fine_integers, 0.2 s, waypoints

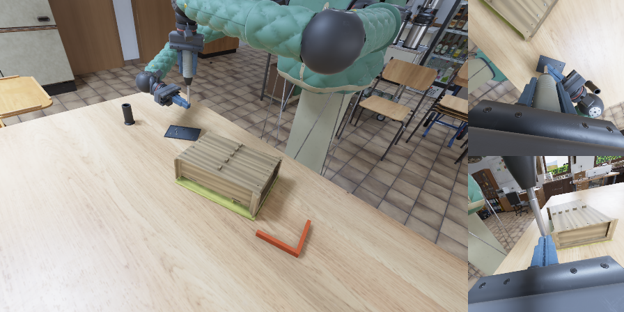R 673 -80 166, -47 86 -19, 88 47 0, 2. L 667 -71 310, 1 1 -100, 82 -57 0, 37. Base. Camera 1028 725 621, -48 -61 -63, -83 55 9
67276,-8015,16644,-9376,-15700,-7730,155,66726,-7068,30978,-27801,-14588,-168,3686,0,0,0

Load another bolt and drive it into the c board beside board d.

67444,-7942,16838,-9362,-15686,-7738,10,66858,-6926,31103,-28857,-12360,-155,2686,5,-5,-2
